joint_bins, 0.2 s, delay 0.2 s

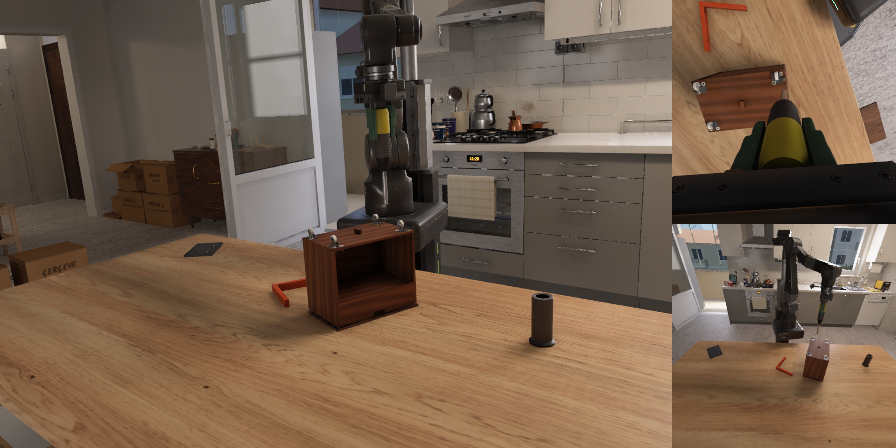R joints -32 7 96 0 78 -25, 384 125 397, 0 0 -100, -83 55 0, 38. Torso joints 495. Base. Camera 1608 633 503, -86 -45 -23, -45 89 -7

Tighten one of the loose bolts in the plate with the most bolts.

129 128 131 128 124 127 64 128 128 128 128
